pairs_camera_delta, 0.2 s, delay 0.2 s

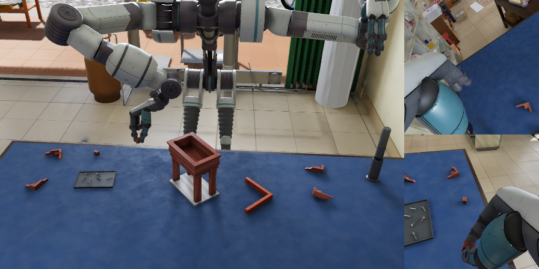R -253 11 1669, -12 99 11, -82 -17 54, 0, tips 22 43 153, 25 71 155, 9 56 79. L 550 -310 1385, 1 83 55, 7 -55 83, 119, tips 21 14 152, 30 -130 154, 6 -130 154. Base. Camera 1803, 0 -83 -55

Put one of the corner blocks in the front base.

R: position x=+20 y=-33 z=-36 rotation rx=-16.8 ry=+24.2 rz=+5.8 thumb thumb_x=+1 thumb_y=+9 thumb_z=-2 index index_x=+1 index_y=-9 index_z=-3 middle middle_x=+0 middle_y=+0 middle_z=+0 | L: position x=+0 y=+1 z=+0 | base forward=+0 left=+0 turn_left=+0.0
